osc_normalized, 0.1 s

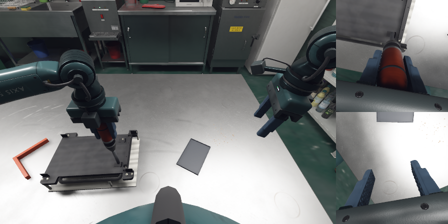R 402 -249 1053, 5 16 -99, 96 -26 0, 60. L 403 180 1002, 1 0 -100, 3 -100 0, 34. Base. Head 0 44. Camera 111 0 1372, 72 0 -69, 0 -100 0

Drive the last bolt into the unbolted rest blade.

[0.000, 0.000, 0.000, 0.000, 0.000, 0.000, -0.10, 0.000, 0.000, 0.000, 0.000, 0.000, 0.000, 0.56, 0.000, 0.000, 0.000, 0.000, 0.000]
